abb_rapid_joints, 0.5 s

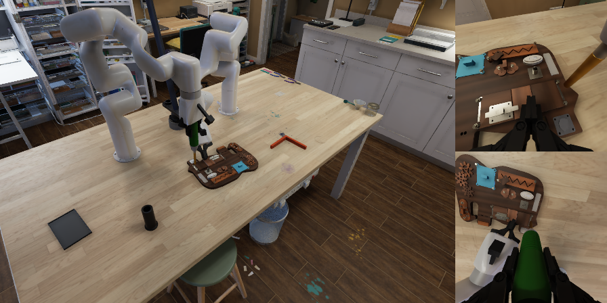R joints 3 -24 25 137 11 65 14, 368 -146 232, 0 -1 -100, 14 -99 1, 37. L joints 51 19 13 137 -113 40 148, 343 -79 46, 73 -26 -63, -33 -94 1, 0. Camera 1099 -630 826, -57 53 -63, 66 75 2
T_ROB_R: MoveAbsJ [3.4,-23.8,24.6,137.3,10.5,65.1,13.6], vmax, fine, tool0;
T_ROB_R: g_MoveTo 37.2;
T_ROB_L: MoveAbsJ [51.2,18.7,13.5,136.9,-113.3,39.7,147.9], vmax, fine, tool0;
T_ROB_L: g_MoveTo 0.0;

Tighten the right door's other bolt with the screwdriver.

T_ROB_R: MoveAbsJ [2.6,-21.5,24.3,135.8,9.5,64.4,13.2], vmax, fine, tool0;
T_ROB_R: g_MoveTo 0.4;
T_ROB_L: MoveAbsJ [51.0,19.9,13.4,136.6,-114.3,39.5,148.7], vmax, fine, tool0;
T_ROB_L: g_MoveTo 0.2;
